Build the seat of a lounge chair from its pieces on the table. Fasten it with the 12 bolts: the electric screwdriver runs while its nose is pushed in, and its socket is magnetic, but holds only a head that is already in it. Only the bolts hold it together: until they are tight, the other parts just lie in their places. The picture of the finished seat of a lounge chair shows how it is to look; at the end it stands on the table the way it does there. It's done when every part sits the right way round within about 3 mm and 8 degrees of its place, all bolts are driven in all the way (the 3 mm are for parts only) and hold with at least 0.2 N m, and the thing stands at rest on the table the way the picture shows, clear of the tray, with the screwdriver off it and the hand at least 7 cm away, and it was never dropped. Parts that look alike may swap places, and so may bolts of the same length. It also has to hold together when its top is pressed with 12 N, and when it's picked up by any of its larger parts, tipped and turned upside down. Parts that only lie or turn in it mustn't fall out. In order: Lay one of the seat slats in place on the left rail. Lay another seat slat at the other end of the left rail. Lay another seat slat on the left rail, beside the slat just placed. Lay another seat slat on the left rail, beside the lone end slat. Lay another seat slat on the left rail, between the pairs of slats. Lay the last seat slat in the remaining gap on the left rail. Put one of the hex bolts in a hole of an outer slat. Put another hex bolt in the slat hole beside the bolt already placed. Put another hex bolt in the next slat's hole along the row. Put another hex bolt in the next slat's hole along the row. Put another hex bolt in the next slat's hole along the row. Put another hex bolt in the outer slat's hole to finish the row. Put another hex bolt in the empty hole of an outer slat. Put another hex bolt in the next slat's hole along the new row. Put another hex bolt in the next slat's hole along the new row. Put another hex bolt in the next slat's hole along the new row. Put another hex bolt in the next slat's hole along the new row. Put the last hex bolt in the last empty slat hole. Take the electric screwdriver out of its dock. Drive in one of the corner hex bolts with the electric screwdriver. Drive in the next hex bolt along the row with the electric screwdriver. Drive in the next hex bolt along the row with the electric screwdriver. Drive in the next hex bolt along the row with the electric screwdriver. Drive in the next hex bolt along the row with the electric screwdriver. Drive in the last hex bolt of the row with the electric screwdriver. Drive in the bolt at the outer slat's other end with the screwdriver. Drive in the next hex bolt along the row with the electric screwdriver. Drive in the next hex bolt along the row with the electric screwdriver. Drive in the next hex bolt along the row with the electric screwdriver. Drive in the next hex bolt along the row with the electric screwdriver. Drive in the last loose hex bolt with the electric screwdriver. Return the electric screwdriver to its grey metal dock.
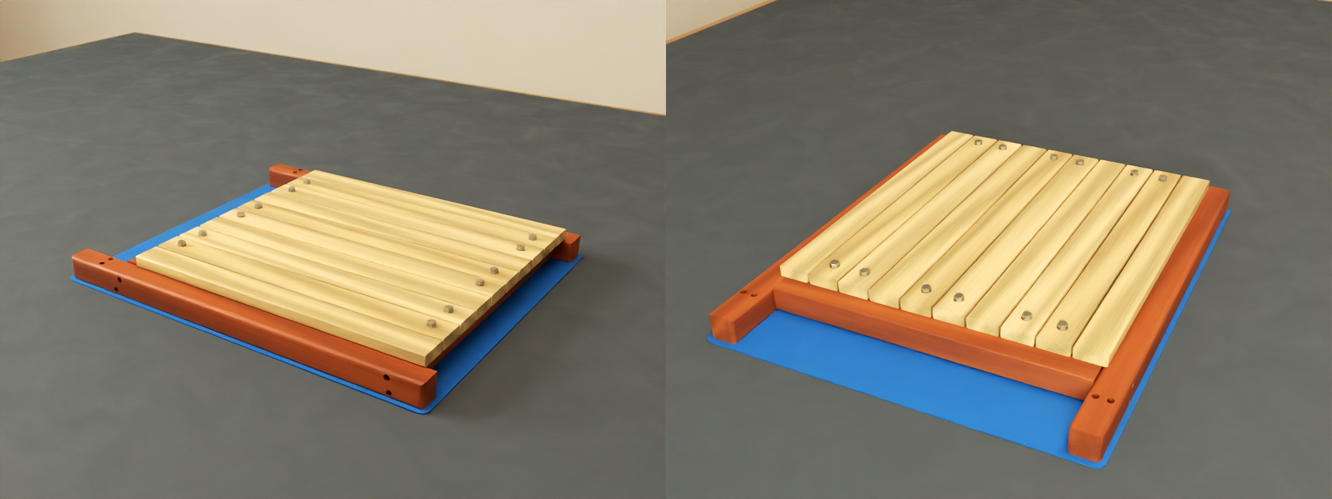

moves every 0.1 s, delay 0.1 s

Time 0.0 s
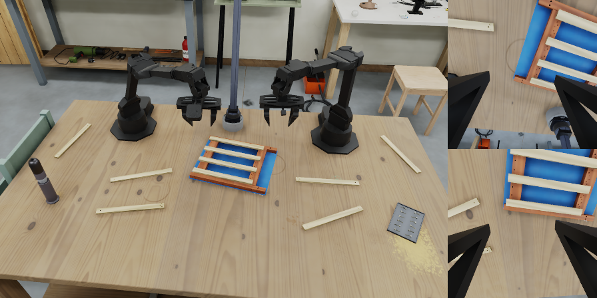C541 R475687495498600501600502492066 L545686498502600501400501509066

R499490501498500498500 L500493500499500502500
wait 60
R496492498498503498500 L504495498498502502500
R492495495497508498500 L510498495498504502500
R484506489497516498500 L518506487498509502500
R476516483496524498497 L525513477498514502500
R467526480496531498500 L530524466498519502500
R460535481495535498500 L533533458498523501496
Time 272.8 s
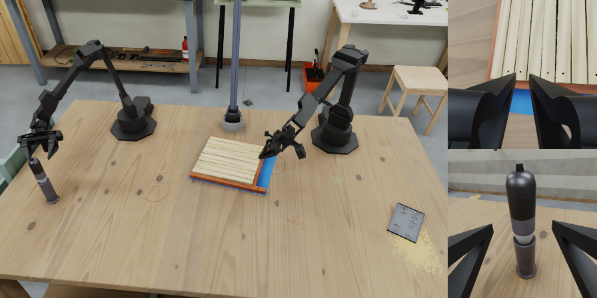C541 R335709471530529409405498468060 L535724492443581489531534589013

L566494462484502486500
L568496462485501485500
L569497463486501484500
L570498465487500483500
L570499466488500482500
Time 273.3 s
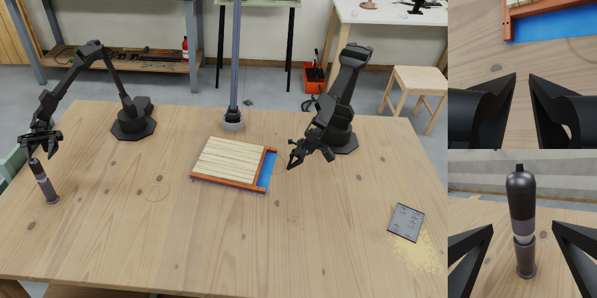C541 R335709471530529409405498468060 L561725477461589475541541581013

L570500467489500481500
L570502468490500480500
L570500467491500480500
L571498466491500480500
L572499466492500480500
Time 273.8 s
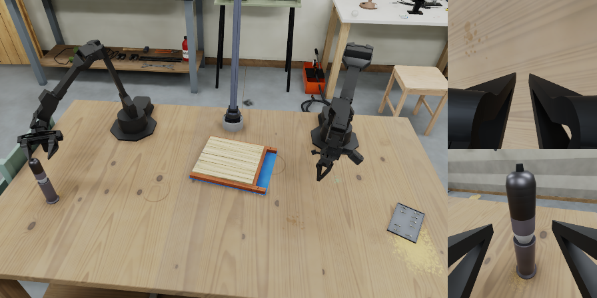C541 R335709471530529409405498468060 L589727465486592464552538576013

L572498465493500480500
L572498464494501480500
L571498464495501480500
L572499464496502480500
L571500465497502480500
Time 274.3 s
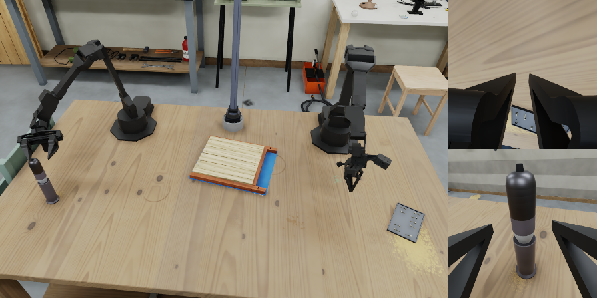C541 R335709471530529409405498468060 L617730455511591459562526574013

L570502465499502481500
L568504464500502482500
L566506461500502483500
L563506459500502484500
L557507458500501486500
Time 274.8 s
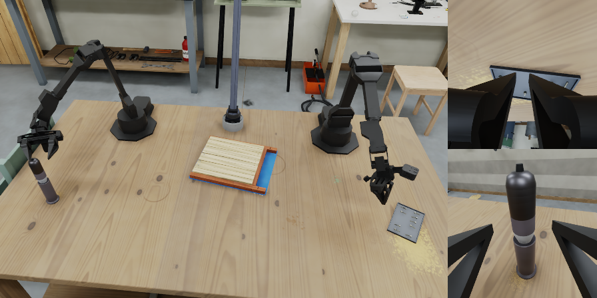C541 R335709471530529409405498468060 L644735443532586461568508573013

L549508458500501489500
L537506463500501492500
L526503470499501494500
L516498479
hold
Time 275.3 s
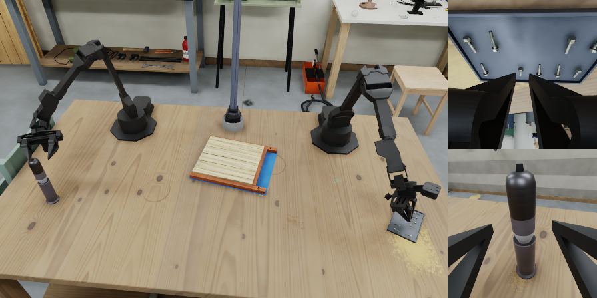C541 R335709471530529409405498468060 L660741431542583463569497572013

hold
hold
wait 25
L503491494
L502496496498500499500
L500501497499500500500
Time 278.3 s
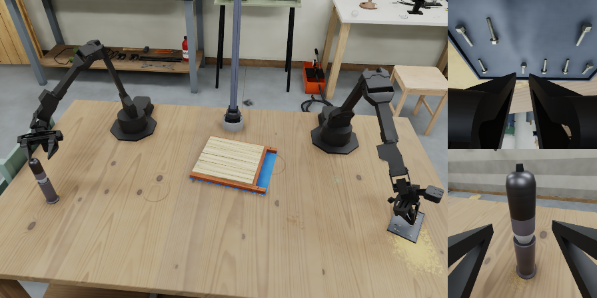C541 R335709471530529409405498468060 L660741430542583463569497572013

L499505498
L498507499
L499506499
L499505499
hold
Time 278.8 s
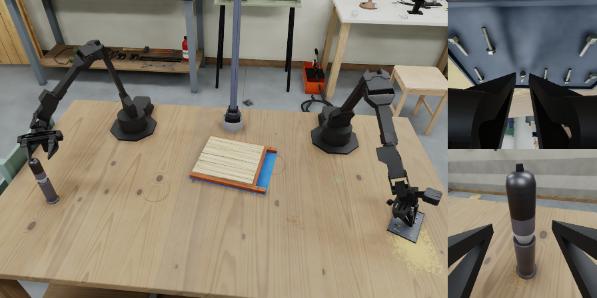C541 R335709471530529409405498468060 L660745430542583463569497573013

L499500498
L499499498
hold
hold
L499499499499500500487
hold
